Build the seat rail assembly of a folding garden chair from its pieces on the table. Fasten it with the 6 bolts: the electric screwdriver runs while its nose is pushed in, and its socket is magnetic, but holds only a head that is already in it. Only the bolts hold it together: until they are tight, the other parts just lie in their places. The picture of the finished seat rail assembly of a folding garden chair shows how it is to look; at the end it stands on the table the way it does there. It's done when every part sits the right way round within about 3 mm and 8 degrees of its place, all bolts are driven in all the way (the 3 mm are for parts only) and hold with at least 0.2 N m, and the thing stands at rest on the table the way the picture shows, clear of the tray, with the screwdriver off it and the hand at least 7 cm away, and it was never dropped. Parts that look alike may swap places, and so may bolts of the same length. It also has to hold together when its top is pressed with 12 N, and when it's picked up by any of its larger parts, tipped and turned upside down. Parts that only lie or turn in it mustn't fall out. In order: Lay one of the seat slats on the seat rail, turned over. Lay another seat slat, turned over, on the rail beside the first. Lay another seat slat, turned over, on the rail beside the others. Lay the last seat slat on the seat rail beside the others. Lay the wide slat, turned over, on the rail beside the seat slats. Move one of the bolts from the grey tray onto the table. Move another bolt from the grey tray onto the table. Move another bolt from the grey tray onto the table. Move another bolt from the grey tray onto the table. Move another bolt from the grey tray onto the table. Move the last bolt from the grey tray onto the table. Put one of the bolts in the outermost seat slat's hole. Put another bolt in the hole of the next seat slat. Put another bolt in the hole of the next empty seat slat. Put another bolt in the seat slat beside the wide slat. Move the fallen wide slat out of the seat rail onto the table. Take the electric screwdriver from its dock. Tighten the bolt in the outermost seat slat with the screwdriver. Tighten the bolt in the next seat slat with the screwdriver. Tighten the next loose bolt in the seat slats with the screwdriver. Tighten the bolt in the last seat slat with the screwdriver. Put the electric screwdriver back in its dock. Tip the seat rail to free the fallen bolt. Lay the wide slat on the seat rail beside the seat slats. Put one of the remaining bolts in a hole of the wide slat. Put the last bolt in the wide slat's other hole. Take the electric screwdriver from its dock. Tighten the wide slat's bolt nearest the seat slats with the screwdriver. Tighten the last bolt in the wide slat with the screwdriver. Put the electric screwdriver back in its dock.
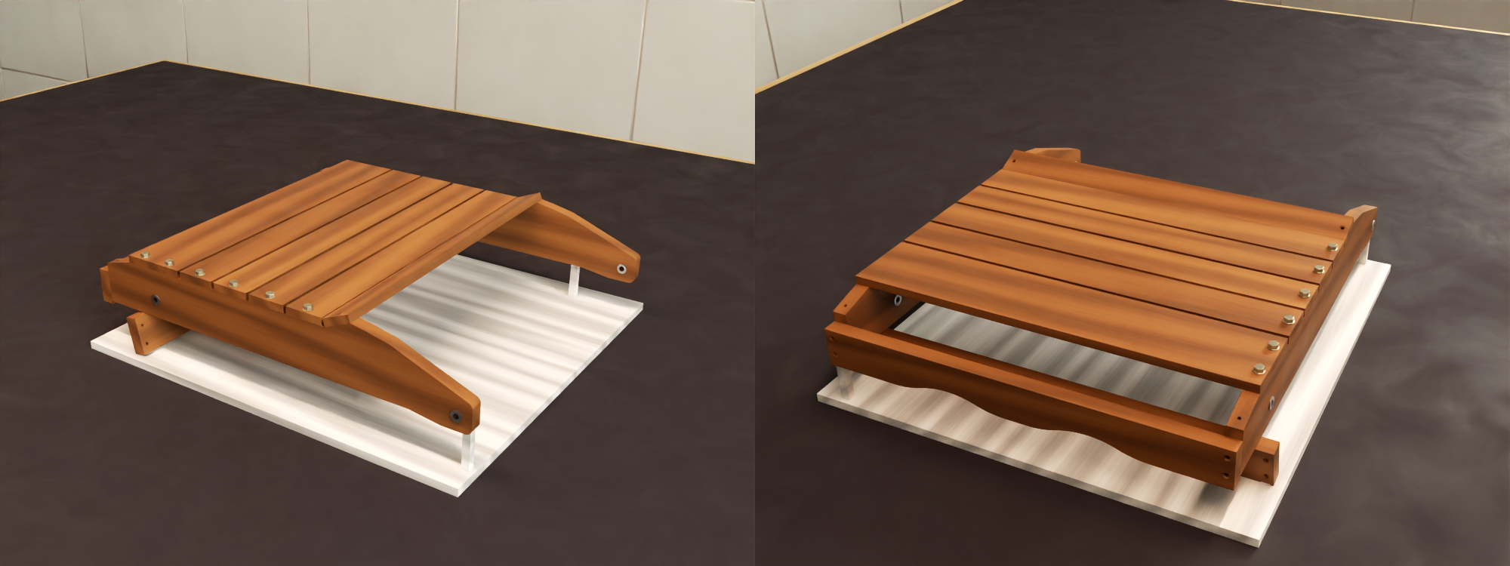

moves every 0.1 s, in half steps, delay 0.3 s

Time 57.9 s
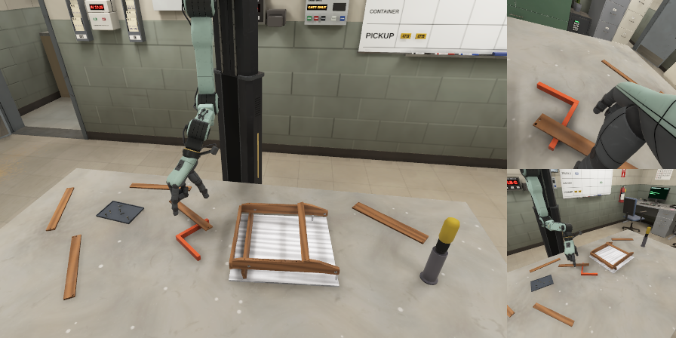C532 R442674472522597488426508433076t520491648i520619650m508553590r486548580e448623587

R543496455510498516500t500511500i500490500
R528498471505498509500t500511500i500489500
R515498484503498505500t500510500i500489500
R507498495t500509500i500495500
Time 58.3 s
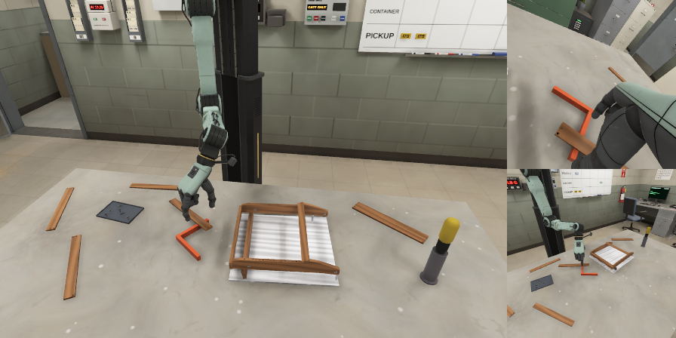C532 R453674460507600497426503433052t520507649i520604650m508553590r486548580e454619569

Rt500502500i500495500
R500500500t500502500
hold
Rt501512498i501488498m500500497r500500498
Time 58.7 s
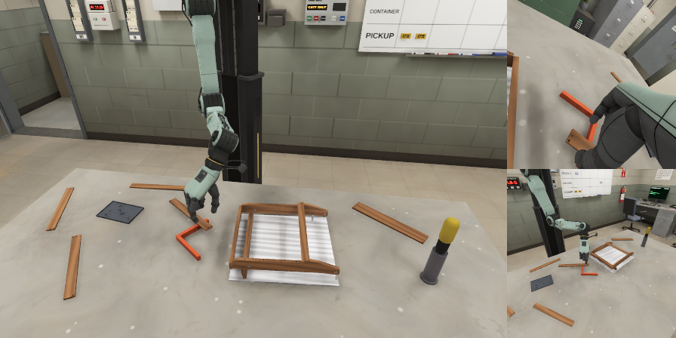C532 R457673456502600501427502432034t520519649i520592650m508553590r486548580e457616562

Rt501522496i502479496m500499496r500500496
Rt499499500i499503500m500500499r500500499
Rt499491502m500500503r500500502
Rm500500503
